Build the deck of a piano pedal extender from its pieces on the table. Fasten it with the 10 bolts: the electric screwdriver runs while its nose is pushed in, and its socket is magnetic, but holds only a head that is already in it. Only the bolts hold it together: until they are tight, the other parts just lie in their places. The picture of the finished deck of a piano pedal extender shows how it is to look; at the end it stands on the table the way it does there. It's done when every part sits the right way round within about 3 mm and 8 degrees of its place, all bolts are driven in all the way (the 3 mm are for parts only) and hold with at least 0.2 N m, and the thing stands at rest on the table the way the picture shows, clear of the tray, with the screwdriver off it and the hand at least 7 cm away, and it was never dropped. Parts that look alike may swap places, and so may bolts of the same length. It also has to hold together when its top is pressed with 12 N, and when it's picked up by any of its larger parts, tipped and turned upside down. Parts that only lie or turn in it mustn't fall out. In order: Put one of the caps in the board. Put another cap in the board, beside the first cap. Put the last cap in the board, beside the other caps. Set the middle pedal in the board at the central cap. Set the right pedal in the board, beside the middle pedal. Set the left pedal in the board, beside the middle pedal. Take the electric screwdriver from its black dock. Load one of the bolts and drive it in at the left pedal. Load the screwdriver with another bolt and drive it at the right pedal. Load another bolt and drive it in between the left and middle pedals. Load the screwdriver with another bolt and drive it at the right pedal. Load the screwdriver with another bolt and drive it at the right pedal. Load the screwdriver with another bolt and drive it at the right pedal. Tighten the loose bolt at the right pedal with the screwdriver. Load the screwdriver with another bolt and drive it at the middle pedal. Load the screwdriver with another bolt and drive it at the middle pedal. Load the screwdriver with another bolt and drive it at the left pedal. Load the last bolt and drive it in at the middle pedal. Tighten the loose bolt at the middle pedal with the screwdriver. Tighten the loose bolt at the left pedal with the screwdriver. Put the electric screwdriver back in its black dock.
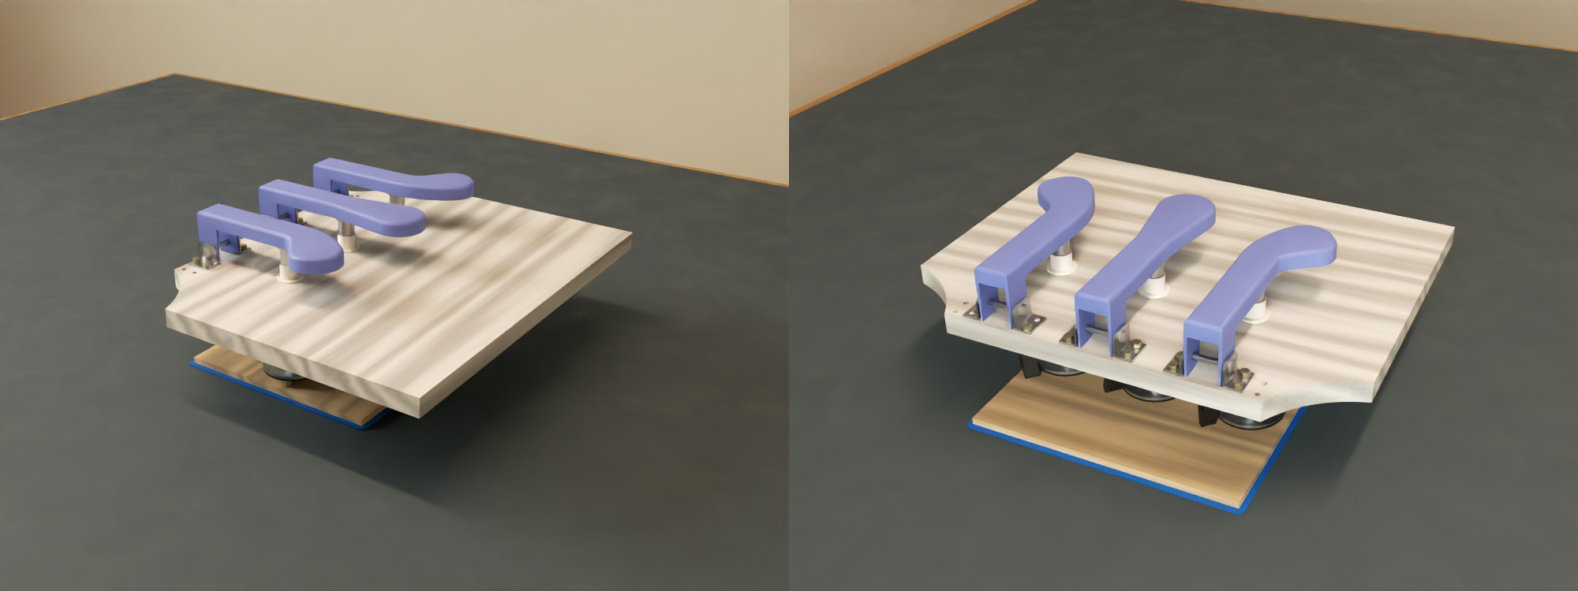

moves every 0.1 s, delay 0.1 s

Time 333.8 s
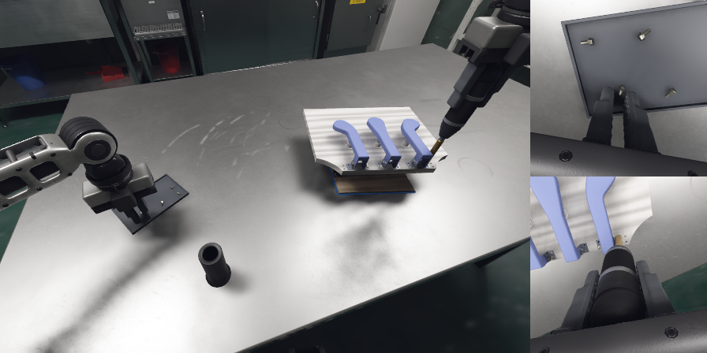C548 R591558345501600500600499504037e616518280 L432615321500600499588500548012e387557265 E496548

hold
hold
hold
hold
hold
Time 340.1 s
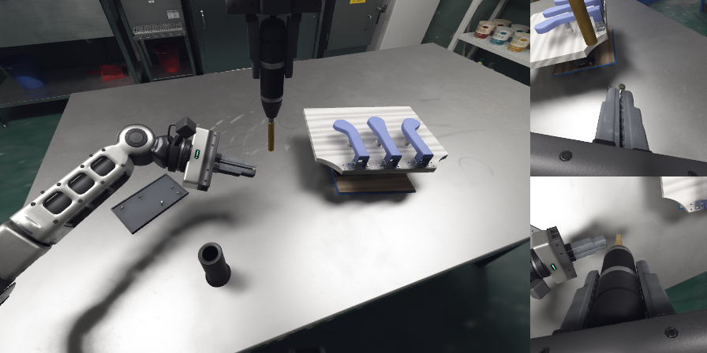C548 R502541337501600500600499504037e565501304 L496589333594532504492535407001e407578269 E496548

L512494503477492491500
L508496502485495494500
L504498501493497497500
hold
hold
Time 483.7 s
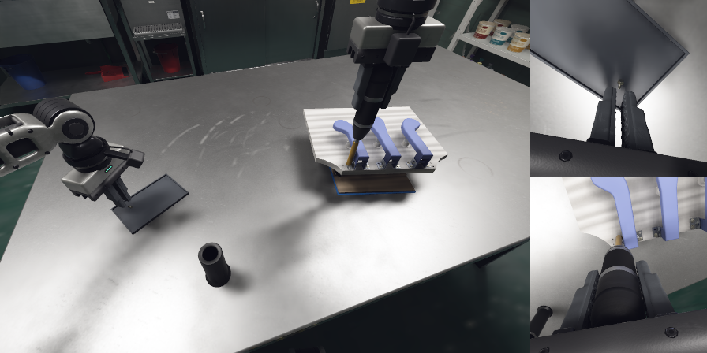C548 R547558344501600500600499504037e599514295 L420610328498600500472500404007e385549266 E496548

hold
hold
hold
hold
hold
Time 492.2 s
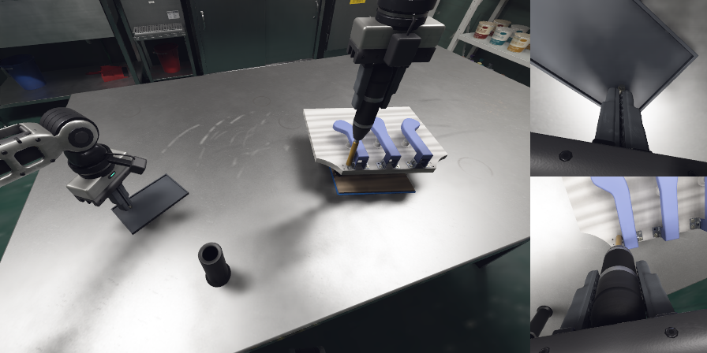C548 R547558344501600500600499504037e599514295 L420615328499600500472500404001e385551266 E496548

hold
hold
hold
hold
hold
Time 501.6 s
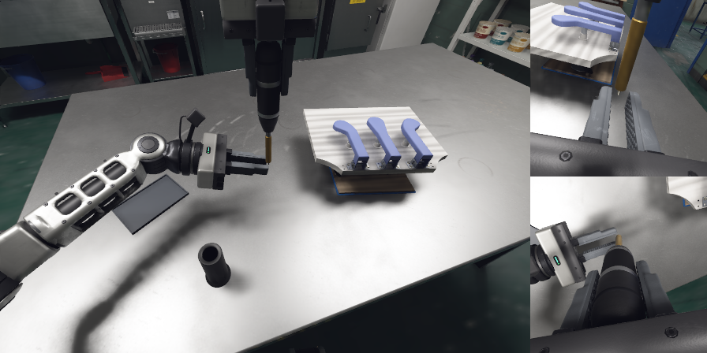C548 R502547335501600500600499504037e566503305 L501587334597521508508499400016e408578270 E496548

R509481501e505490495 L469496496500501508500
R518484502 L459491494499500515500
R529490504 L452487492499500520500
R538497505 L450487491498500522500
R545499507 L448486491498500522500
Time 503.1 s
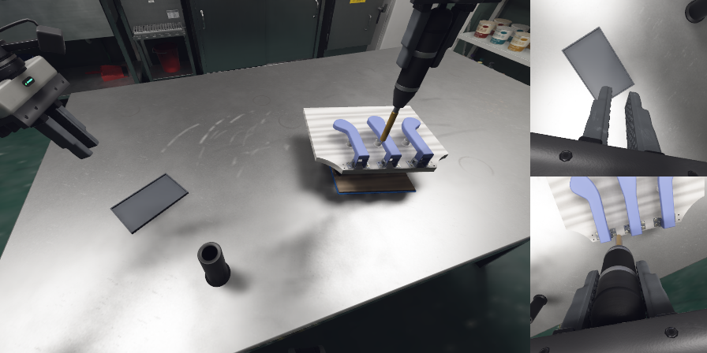C548 R561541344500600500600500504037e602506290 L425565322527596502509500400016e379538261 E496548

R505528500 L454486494498501520500e497482496
R501525499 L465489496499500515500
R500517500 L478492497499500510500
R500509500 L490497498
L497499500
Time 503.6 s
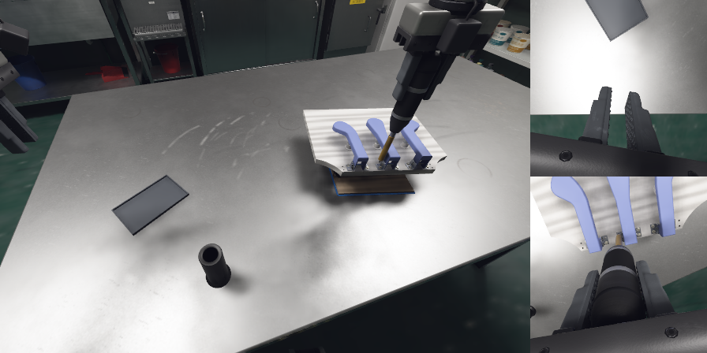C548 R564555344501600500600499504037e607513288 L407561320501600500508500400016e378533259 E496548

hold
hold
hold
hold
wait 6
R499499501
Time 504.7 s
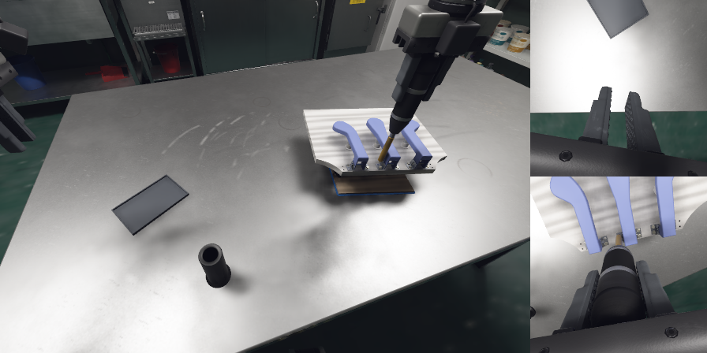C548 R564555344501600500600499504037e607513288 L406561320500600500508499400016e378533259 E496548

R499500501
R500501500
R501502500
R502501500
R501501500
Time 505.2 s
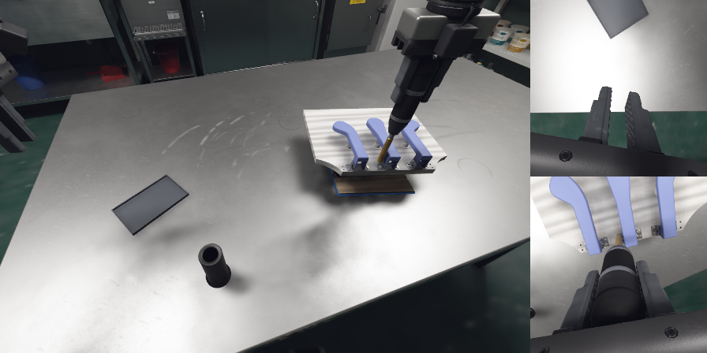C548 R564556345501600500600499504037e607514288 L406561320500600500508499400016e378533259 E496548

hold
R500501500
R500502500
hold
hold
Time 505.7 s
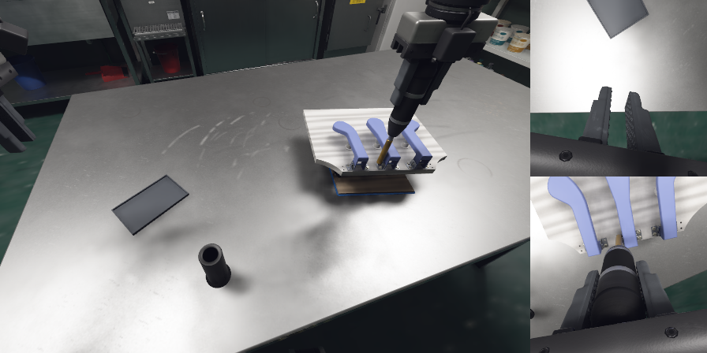C548 R564557345501600499600499504037e607514288 L406561320500600500508499400016e378533259 E496548

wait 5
R500500500
R500503500
R500506500
R500505500
hold
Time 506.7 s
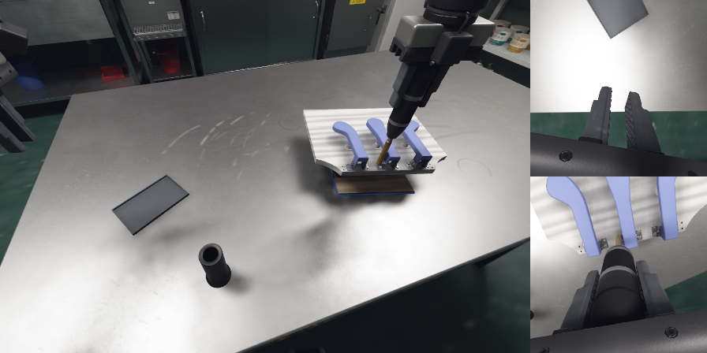C548 R564558345501600499600499504037e607515289 L406561320500600500508500400016e378533259 E496548

R500504500
hold
R500504499
hold
R501504500
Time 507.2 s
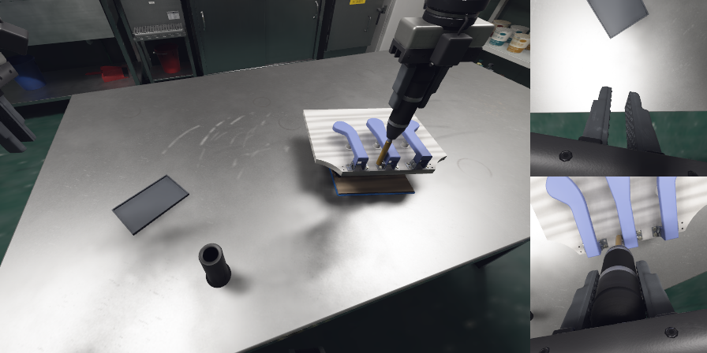C548 R564558344501600500600499504037e607515288 L406561320500600500508500400016e378533259 E496548

hold
hold
R500504500
hold
hold
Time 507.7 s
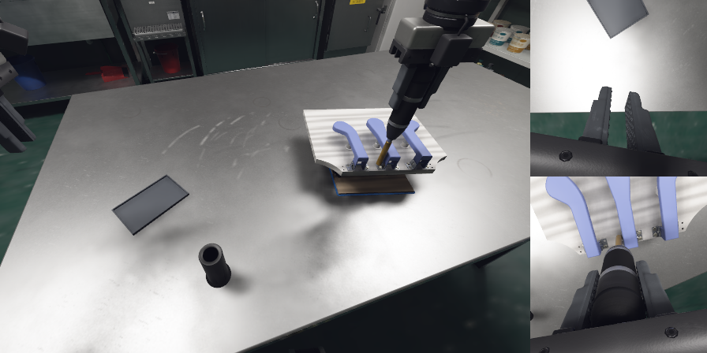C548 R564559345501600500600499504037e607515288 L406561320500600500508500400016e378533259 E496548

R500505500
hold
hold
hold
R500505500
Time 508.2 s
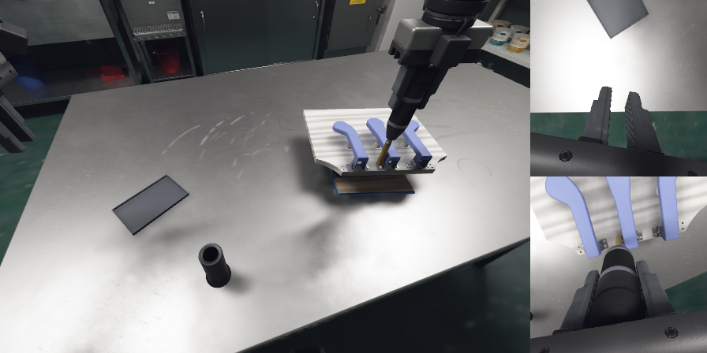C548 R564559345501600500600499504037e607515289 L406561320500600500508500400016e378533259 E496548

hold
hold
hold
hold
hold
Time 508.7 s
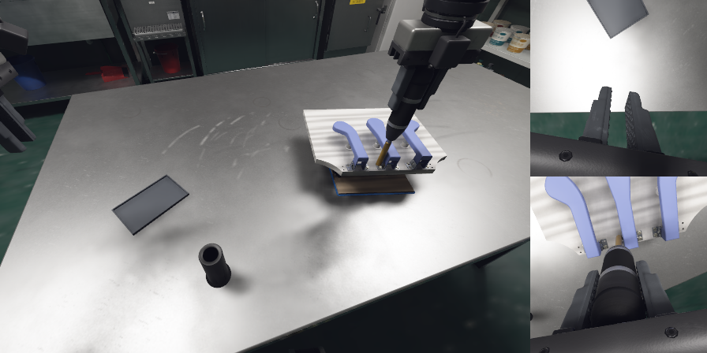C548 R564559345501600500600499504037e607515289 L406561320500600500508500400016e378533259 E496548

hold
hold
hold
hold
hold
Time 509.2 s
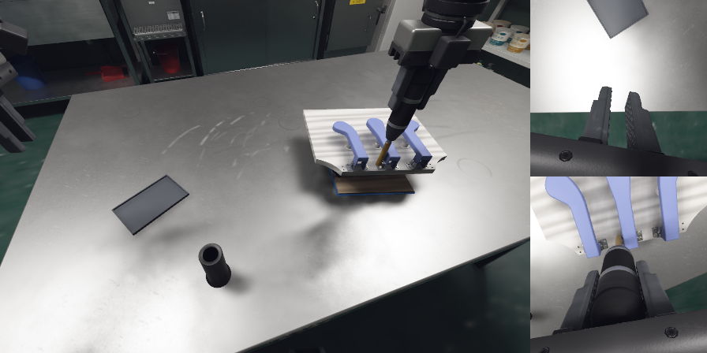C548 R564559345501600500600499504037e607515289 L406561320500600500508500400016e378533259 E496548

hold
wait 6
R500503500
R498501498502500498500
R495498494504500495500
R489499489508500491500
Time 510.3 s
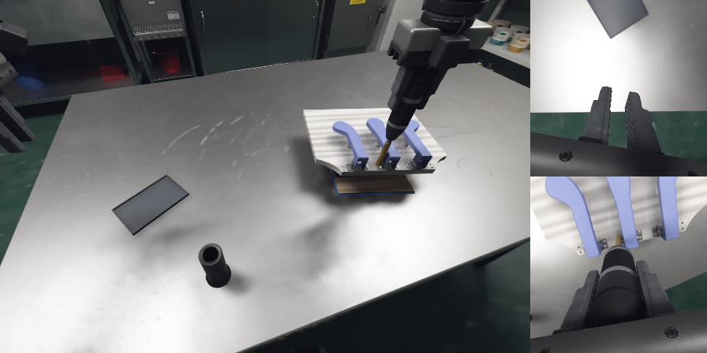C548 R563559344503600501600497504037e607515288 L406561320500600500508500400016e378533259 E496548

R485501485511500488500
R483502484512500486500
R484503486512500487500
R486504488510500488500
R489502490508500491500
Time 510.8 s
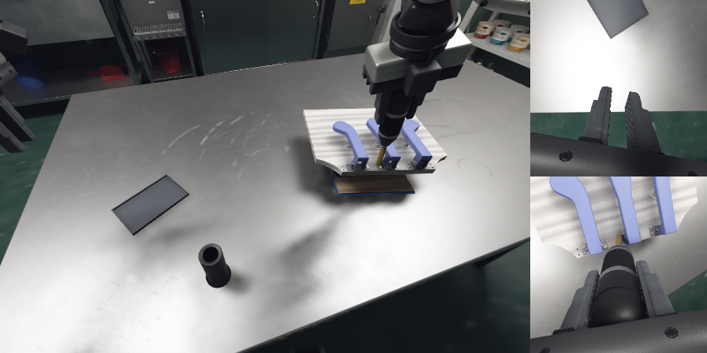C548 R555560336525595522597475501037e606512289 L406561320500600499508499400016e378533259 E496548

R494494494e494491502
R499486498500500500500
R504486503495500505500
R510489507491500510500
R519493512487500514500
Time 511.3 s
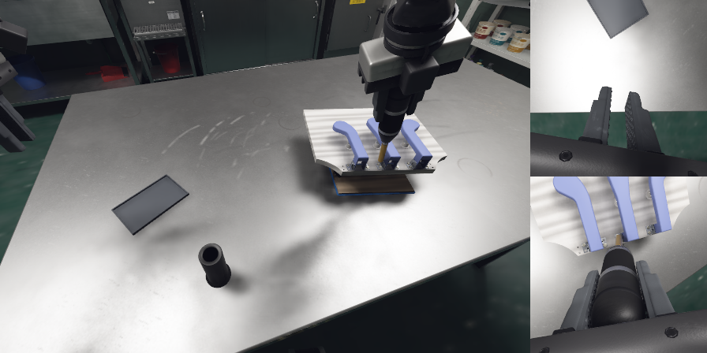C548 R554556335525594522596474501037e604509290 L406561320500600500508500400016e378532259 E496548

R524493515485500517500
R521494513487500515500
R514495509491500510500
R507496505496499505500
R502498502
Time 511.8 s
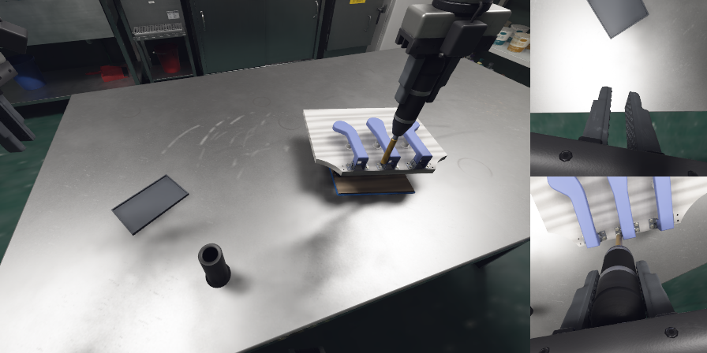C548 R564553341501600500600499504037e608513287 L406561320500600500508500400016e378532259 E496548

hold
hold
hold
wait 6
R499502500
R499504500499500500500
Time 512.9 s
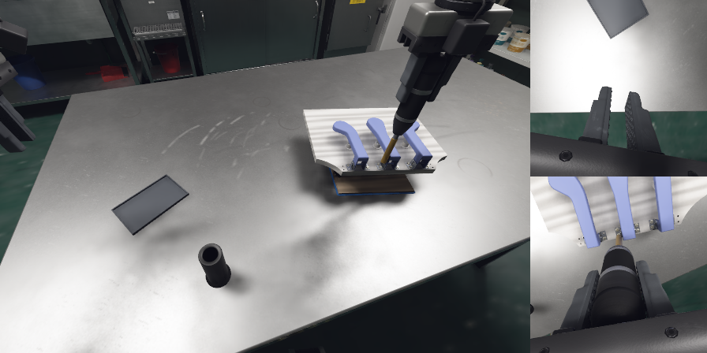C548 R564554342501600500600499505037e608513287 L406561320500600500508499400016e378532259 E496548

R500505499
R500504499
R501503500
R501502500
R501503500
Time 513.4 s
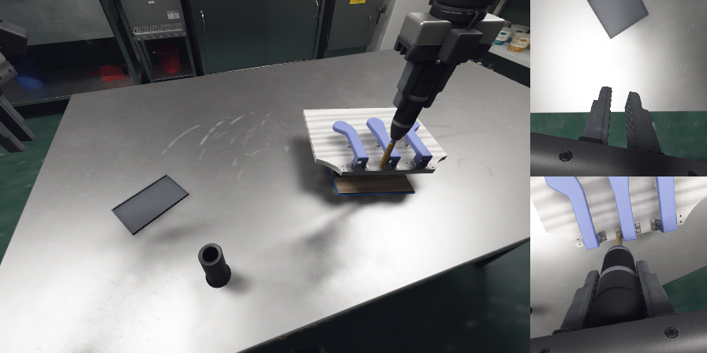C548 R564556342501600499600499505037e608514287 L406561320500600500508499400016e378532259 E496548

R500504500
R500503500
R500505500
R500505500
R500505500
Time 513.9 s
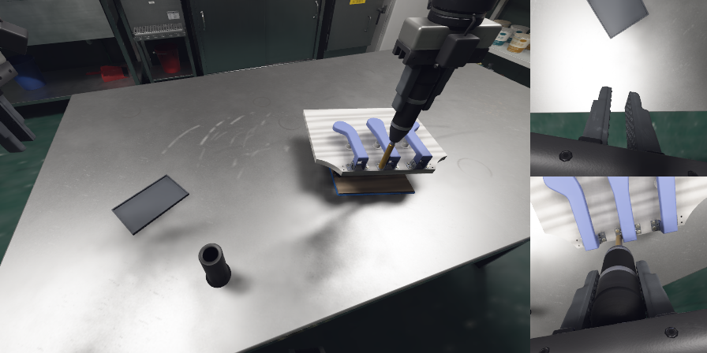C548 R564558342501600499600499505037e609515287 L406561320500600500508500400016e378533259 E496548

R501505500
R500505500
R500504500
hold
R501504500
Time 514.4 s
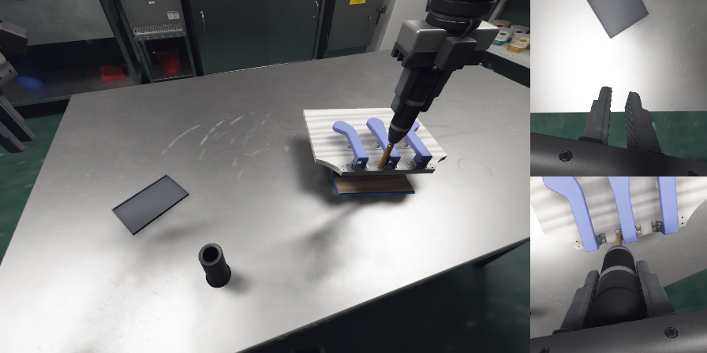C548 R564559342501600499600499505037e609515287 L406561320500600500508500400016e378533259 E496548

hold
hold
hold
hold
hold
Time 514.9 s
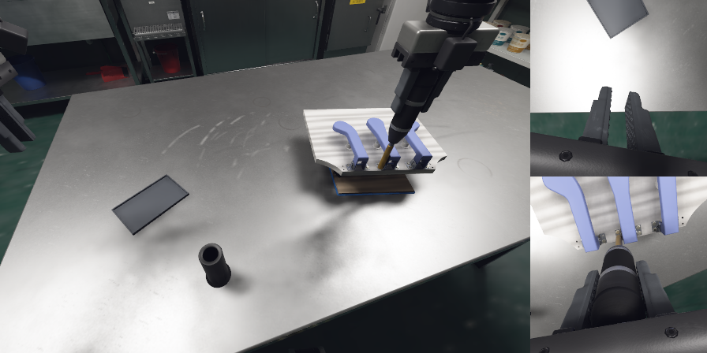C548 R564559342501600500600499505037e609516287 L406561320500600500508500400016e378533259 E496548

hold
hold
hold
hold
R501503500500501500500
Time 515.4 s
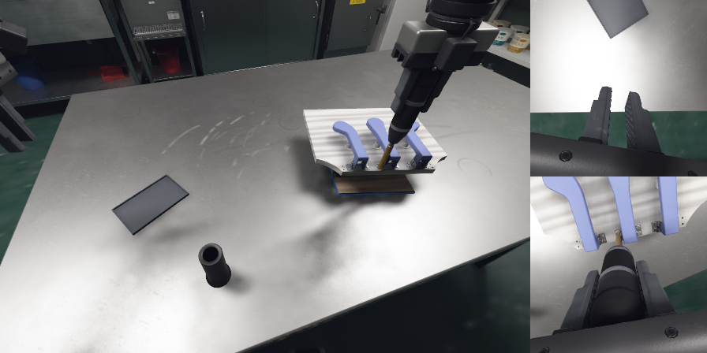C548 R564559342501600499600499505037e609516287 L406561320500600500508500400016e378533259 E496548

hold
hold
R500503500
hold
hold
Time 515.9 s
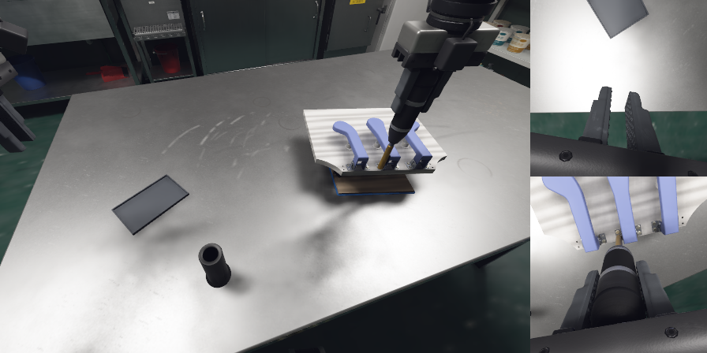C548 R564559342501600500600499504037e609516287 L406561320500600500508500400016e378533259 E496548

hold
R499500497502500499500
R496497493506500497500
R493498486511500494500
R491500482514500492500e510495488
R490501480516500492500
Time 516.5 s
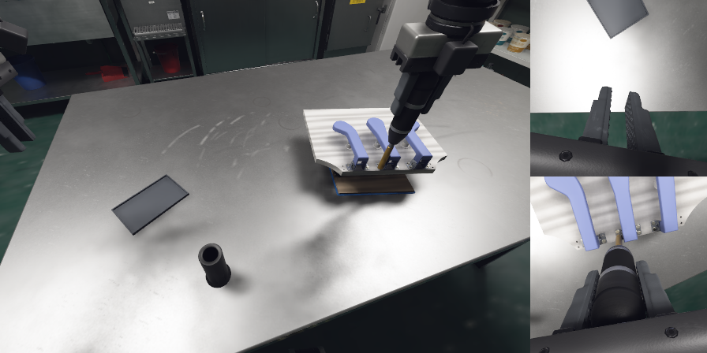C548 R562558339505600508600494504037e611515285 L406561320500600499508499400016e378532259 E496548

R490502480516501492500
R491502483514500493500
R492501487511500494500
R495494492
R498487498499500500500
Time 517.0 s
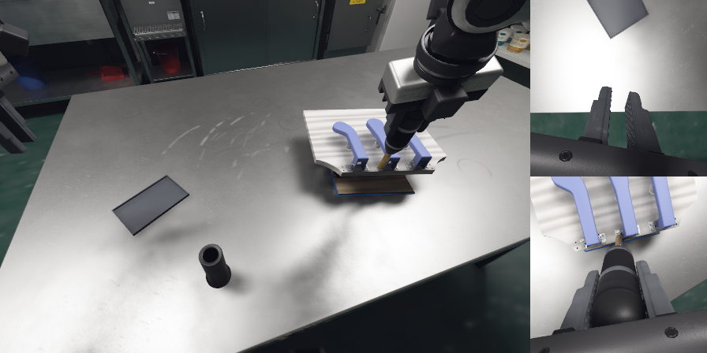C548 R557560329519592534598480501037e613514281 L406561320500600499508499400016e378533259 E496548

R499486506493500504500
R499490513489500506500
R500493521483500508500
R501493526480500510500
R500494523483500510500e485497515
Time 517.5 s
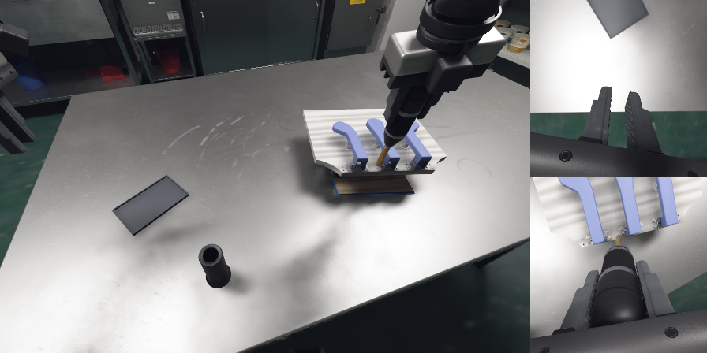C548 R557555334512598519599488503037e611513284 L406561320500600500508500400016e378533259 E496548

R500496517489500507500
R500497509495500503500
R500498503498500501500
hold
hold
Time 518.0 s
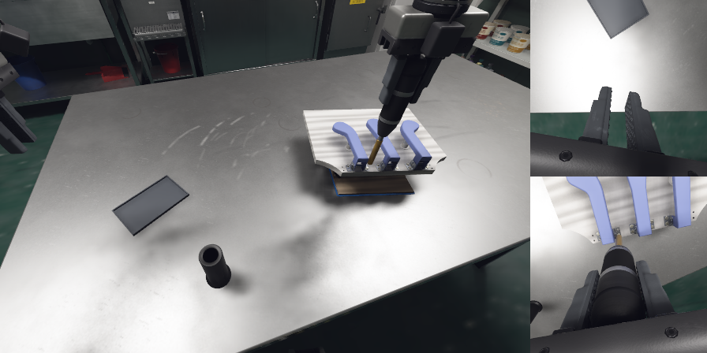C548 R557554341501600500600499504037e605513289 L406561320500600500508500400016e378533259 E496548

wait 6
R500499500
R500501500
R501504500
R501505500
R501504501
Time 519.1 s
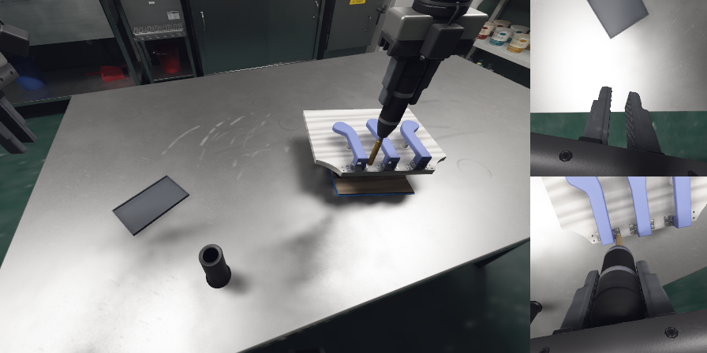C548 R557555341501600500600499504037e605513289 L406561320500600500508499400016e378533259 E496548

R500503500
R500502500
R500503499
R500503499
R500504500
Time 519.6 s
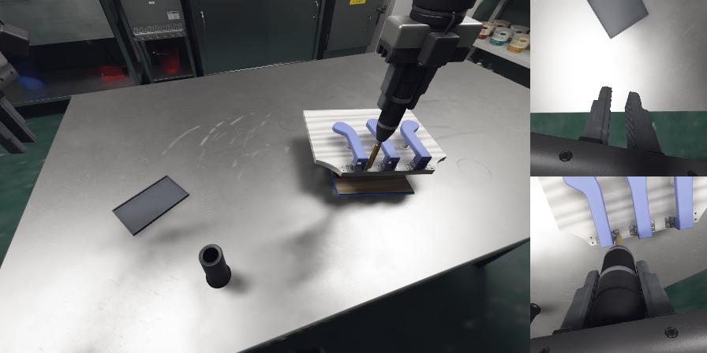C548 R557558341501600500600500504037e606514289 L406561320500600500508499400016e378533259 E496548

R499505500
R499506500
R499506500
hold
R501506501
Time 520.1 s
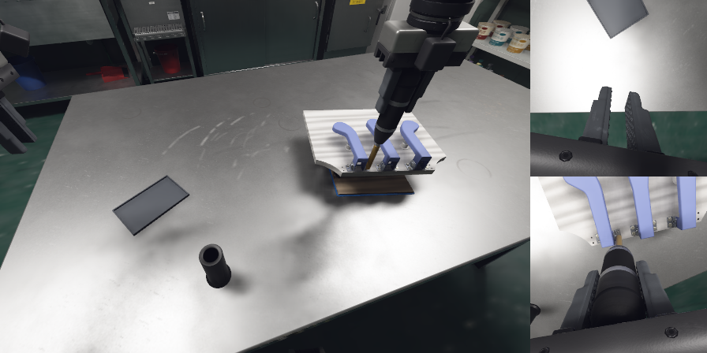C548 R557559341500600500600500504037e606515290 L406561320500600500508500400016e378533259 E496548

R501505500
R501505500
R500505500
hold
hold
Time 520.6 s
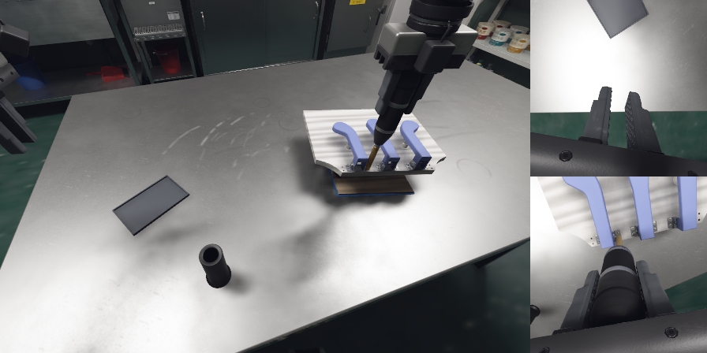C548 R557559342500600500600500504037e606515290 L406561320500600500508500400016e378533259 E496548

hold
hold
hold
hold
hold
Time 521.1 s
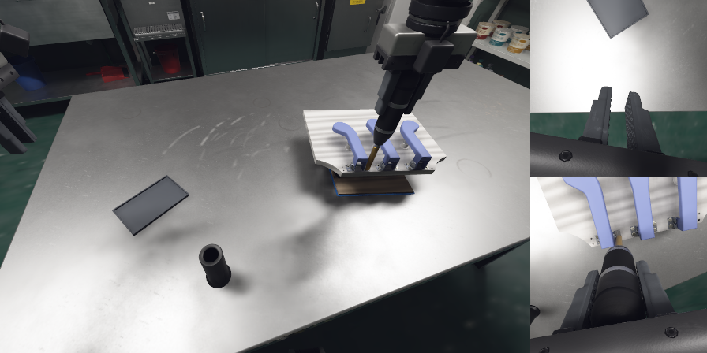C548 R557559342500600500600500504037e606515290 L406561320500600500508500400016e378533259 E496548

hold
hold
hold
hold
hold
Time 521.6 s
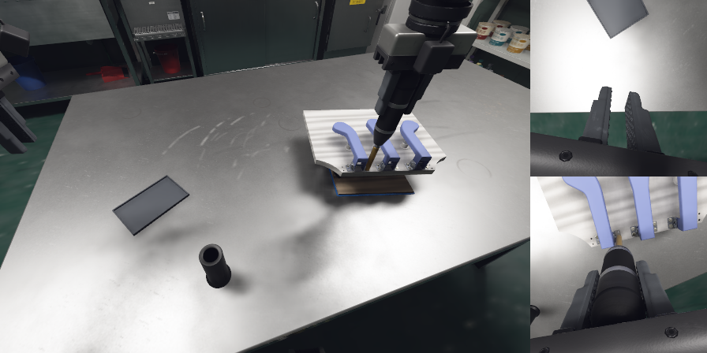C548 R557560342500600500600500505037e606515290 L406561320500600500508500400016e378533259 E496548

hold
hold
R500502500
R500499500
R500497500
